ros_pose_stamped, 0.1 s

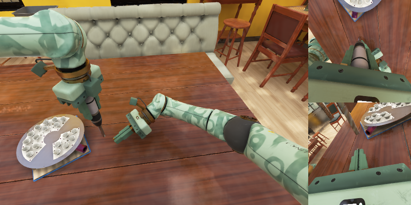R 484 82 809, -39 85 -36, 92 33 -20, 2. L 483 125 980, 0 1 -100, 89 -46 0, 32. Base. Head -8 46. Camera 176 -11 1304, 69 -10 -72, -14 -99 0
right_pose: {position: {x: 0.4842, y: 0.0817, z: 0.8094}, orientation: {x: -0.519, y: -0.640, z: -0.251, w: 0.507}}
right_gripper: {position: 0.0018}
left_pose: {position: {x: 0.4829, y: 0.1245, z: 0.9804}, orientation: {x: -0.855, y: -0.519, z: -0.002, w: 0.002}}
left_gripper: {position: 0.0324}
base: {forward: 0.0000, left: 0.0000, turn_left: 0.000}
head: {pan: -0.140, tilt: 0.796}

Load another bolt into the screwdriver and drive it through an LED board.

right_pose: {position: {x: 0.4823, y: 0.0992, z: 0.8042}, orientation: {x: -0.446, y: -0.676, z: -0.307, w: 0.500}}
right_gripper: {position: 0.0001}
left_pose: {position: {x: 0.4782, y: 0.1153, z: 0.9738}, orientation: {x: -0.843, y: -0.538, z: -0.002, w: 0.002}}
left_gripper: {position: 0.0224}
